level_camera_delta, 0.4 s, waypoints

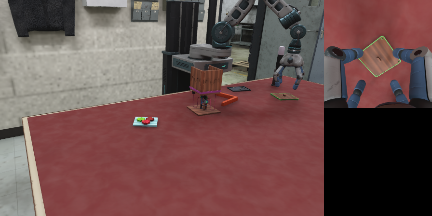R 666 331 1268, 0 100 0, -22 0 98, 94, tips 0 -57 157, 57 0 157, 0 57 157, -57 0 157. Base. Camera 1169, 1 36 93, 100 -2 0

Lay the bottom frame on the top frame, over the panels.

R499555502499515500501t500500500i501500500m500500499r500500500 B500500500
